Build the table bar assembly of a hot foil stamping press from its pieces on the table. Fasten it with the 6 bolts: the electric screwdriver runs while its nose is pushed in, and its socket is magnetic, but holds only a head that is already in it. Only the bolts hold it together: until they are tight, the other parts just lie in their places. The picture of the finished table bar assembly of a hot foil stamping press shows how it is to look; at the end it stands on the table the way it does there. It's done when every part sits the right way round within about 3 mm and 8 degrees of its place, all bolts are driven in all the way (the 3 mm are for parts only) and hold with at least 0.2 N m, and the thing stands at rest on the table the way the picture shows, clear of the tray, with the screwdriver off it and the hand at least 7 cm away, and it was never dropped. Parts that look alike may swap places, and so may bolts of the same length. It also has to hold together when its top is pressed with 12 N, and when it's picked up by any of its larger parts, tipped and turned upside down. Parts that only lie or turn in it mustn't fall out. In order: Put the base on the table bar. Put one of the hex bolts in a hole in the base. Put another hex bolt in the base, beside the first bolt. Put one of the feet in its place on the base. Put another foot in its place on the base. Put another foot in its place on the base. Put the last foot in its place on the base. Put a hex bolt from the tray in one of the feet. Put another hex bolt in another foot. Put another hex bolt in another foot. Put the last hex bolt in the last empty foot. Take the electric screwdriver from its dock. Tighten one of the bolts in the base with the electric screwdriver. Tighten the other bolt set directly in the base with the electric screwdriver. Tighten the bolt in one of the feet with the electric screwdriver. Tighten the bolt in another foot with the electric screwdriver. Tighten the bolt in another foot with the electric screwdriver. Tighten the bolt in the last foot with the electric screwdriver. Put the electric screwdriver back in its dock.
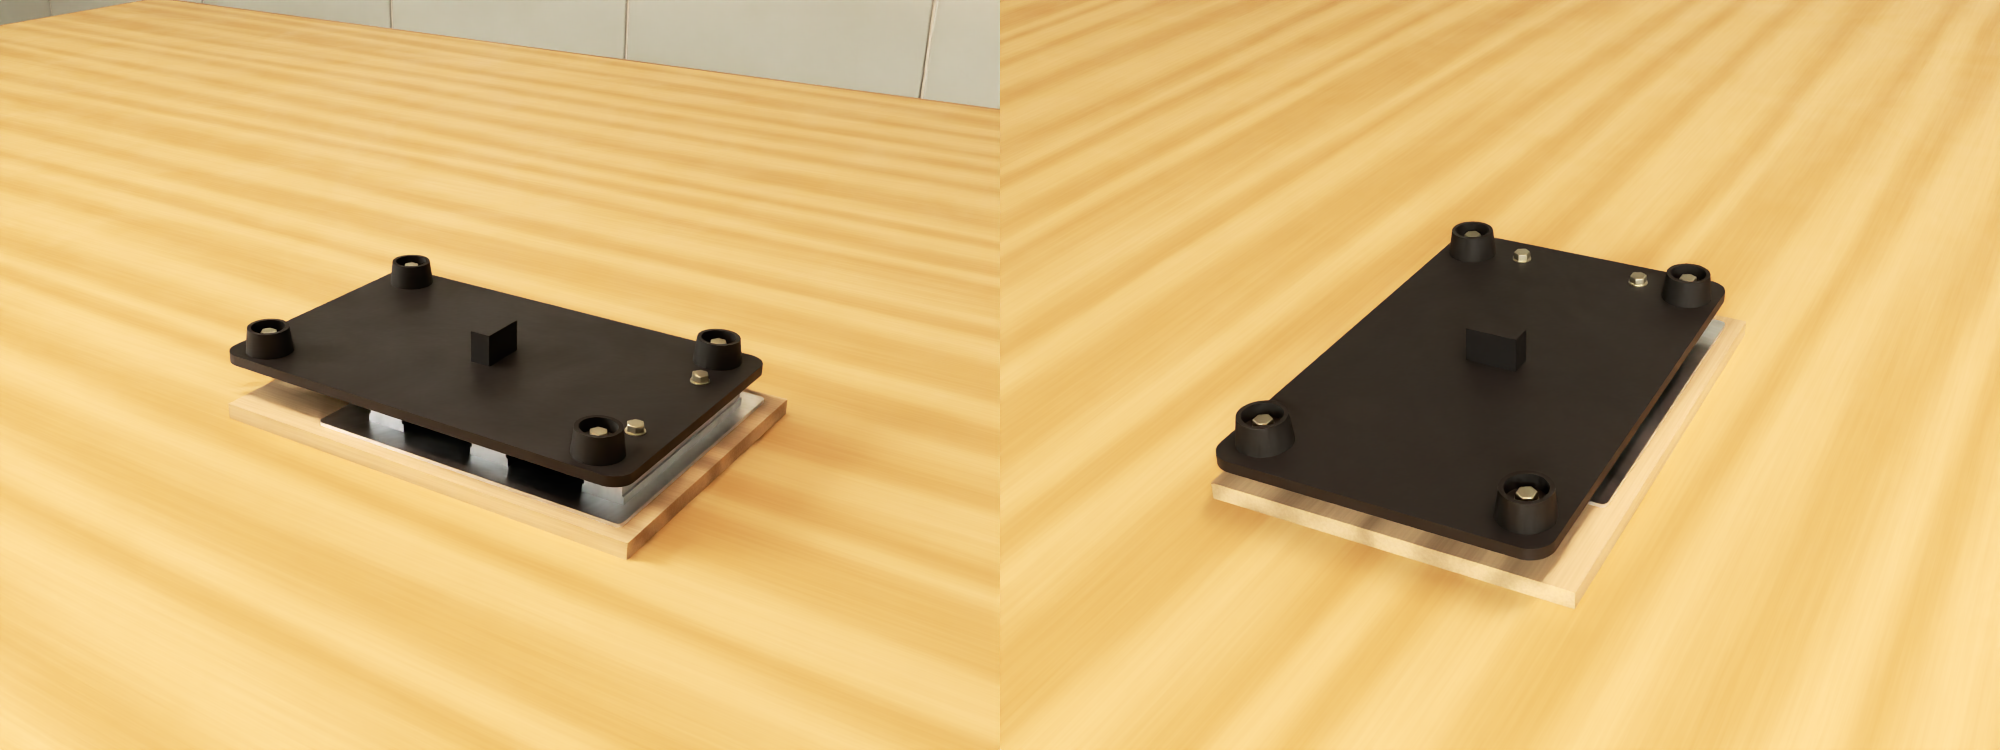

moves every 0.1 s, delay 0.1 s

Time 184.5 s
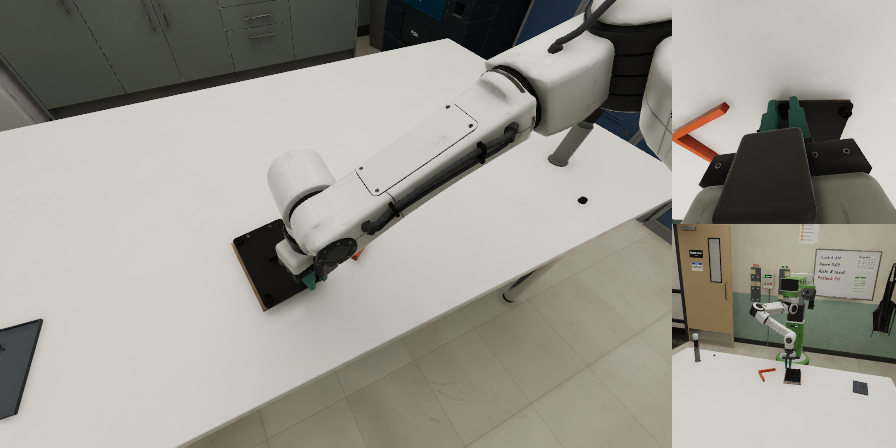C552 R494622313500600501425500434017e570524318 E475552

hold
hold
hold
hold
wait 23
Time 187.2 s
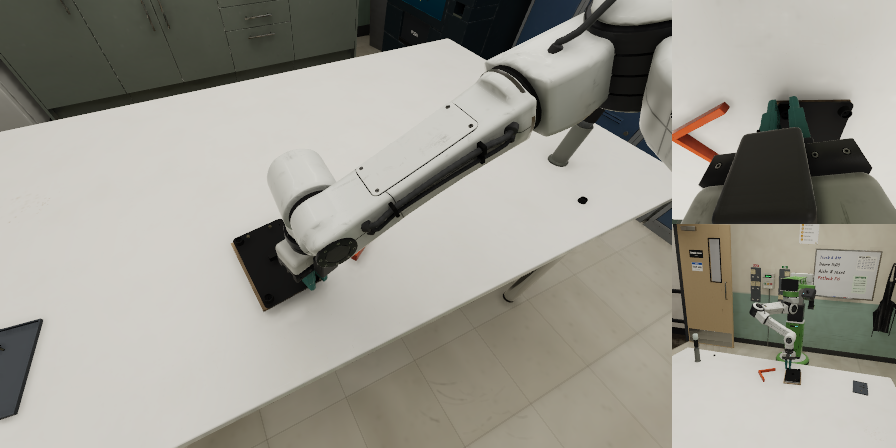C552 R494622313500600500425500434017e570524318 E475552

hold
hold
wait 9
R500501500500500500514
R500501500500500500509
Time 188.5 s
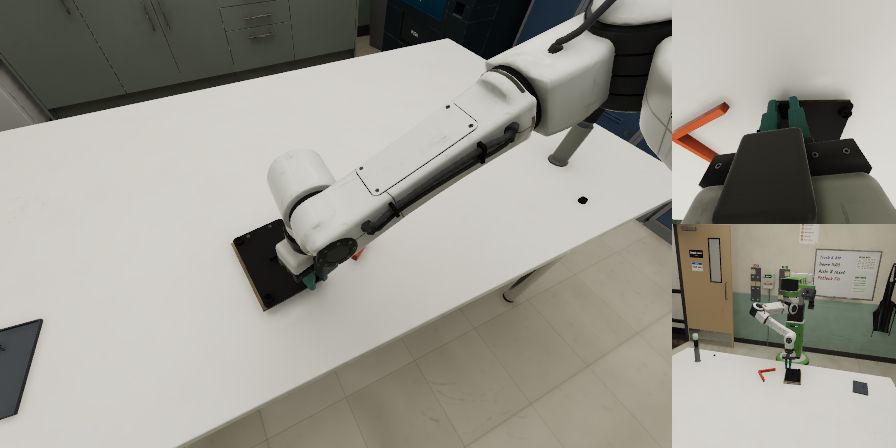C552 R494622313500600500425500434017e570524318 E475552

hold
hold
R500500499
R502494500500501500500
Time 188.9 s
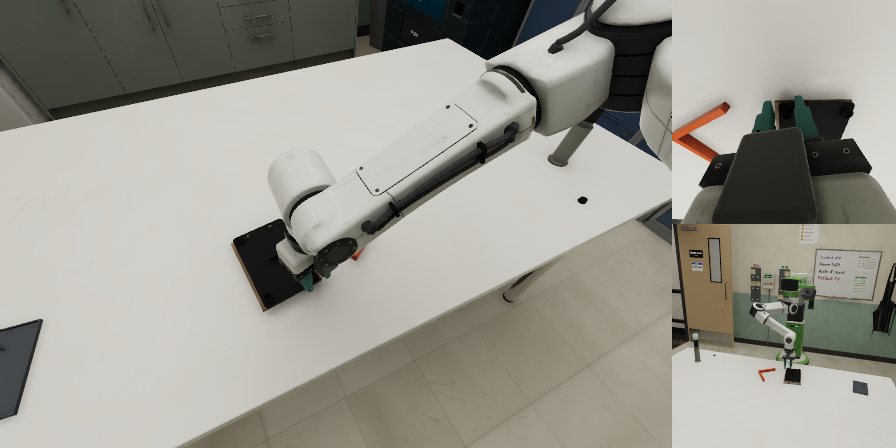C552 R494622313500600501425501434030e570524318 E475552

R506484502500503500500
R518479507500508500500
R533482513500514500500e534482492
R545488517500520500500
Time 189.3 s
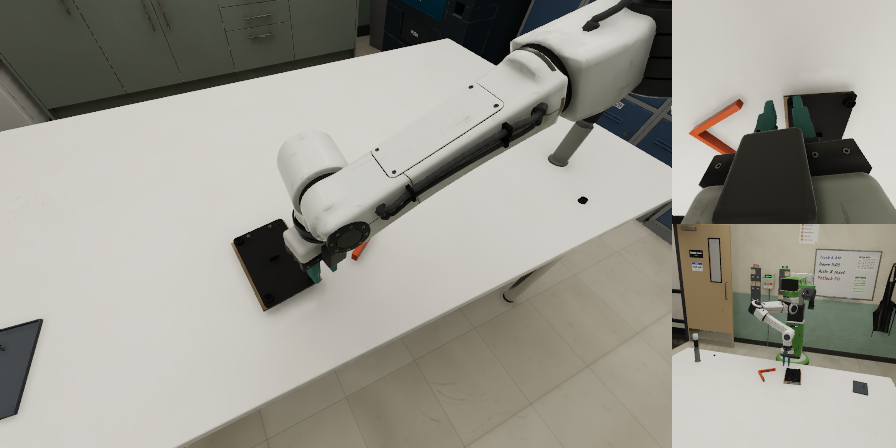C552 R499616315500600501420501441026e574521317 E475552

R548491519500524500504
R549494519499527500500e544490483
R550495519499529500500
R549495518500530500500
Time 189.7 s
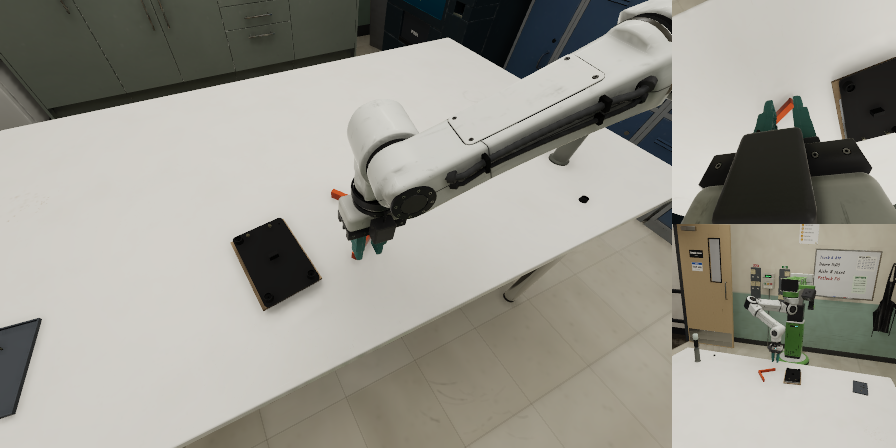C552 R520612323500600500404500473030e593514311 E475552

R547495517500531499500e535492481
R545496516500532499500
R544497516500532500500
R542498516500531500500e526497481
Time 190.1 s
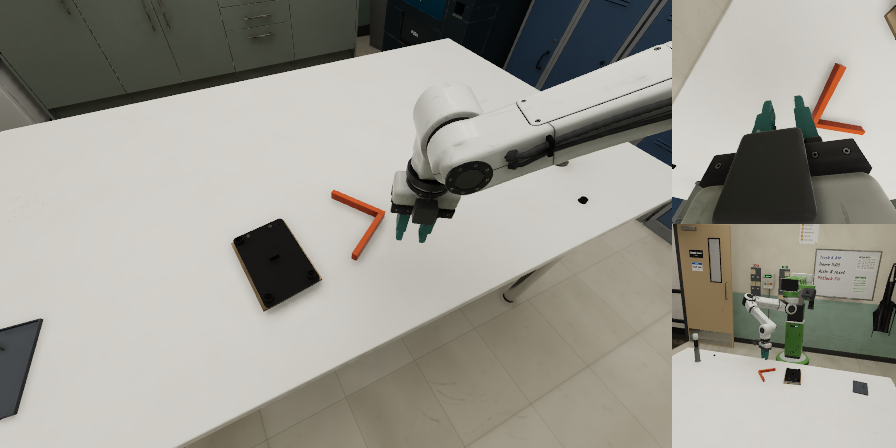C552 R540611330500600500402500520030e609512303 E475552

R541498516500531500500
R541499516500531499500
R541498515500531499500e518497483
R539498515500532500500
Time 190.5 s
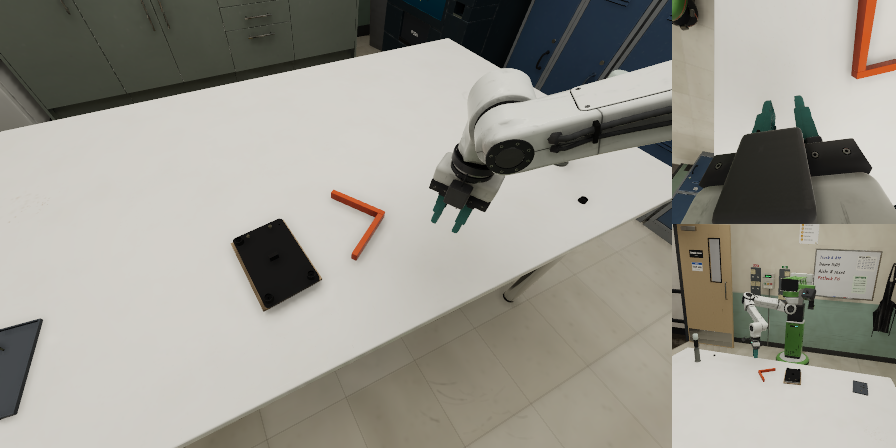C552 R557610337500600500421500561030e619512294 E475552

R539498516500532500500
R539499517500531500500e512498488
R540500516500531500500
R541500516500531499500
